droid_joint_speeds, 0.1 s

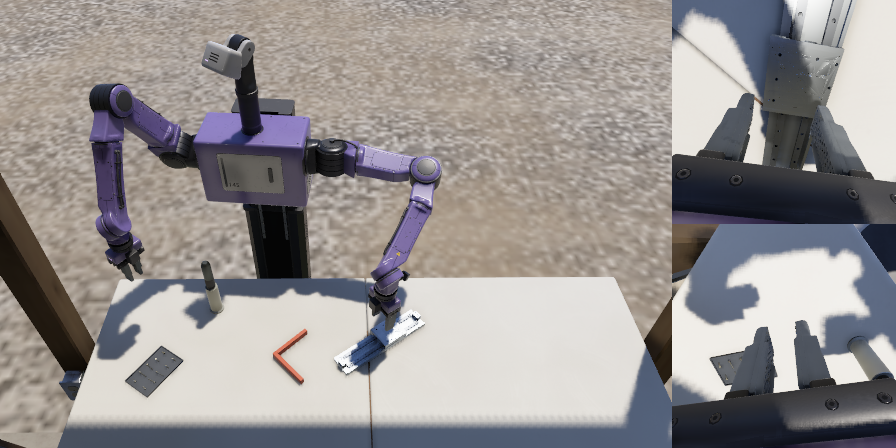R joints 160 17 -9 126 -14 -38 -45, 399 -329 204, 0 0 -100, -86 50 0, 23. L joints 96 86 61 109 -74 -80 -3, 410 433 84, 0 -1 -100, 76 64 -1, 55. Torso joints 775. Base. Camera 1442 419 1486, -71 -9 -70, -10 99 -2

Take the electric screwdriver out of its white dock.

[0.00, -0.01, 0.01, 0.00, 0.00, 0.00, 0.01, 0.75, 0.16, -0.18, 0.04, 0.48, 0.11, -0.25, 0.44, 0.46, 0.000, 0.000, 0.000, -0.01]
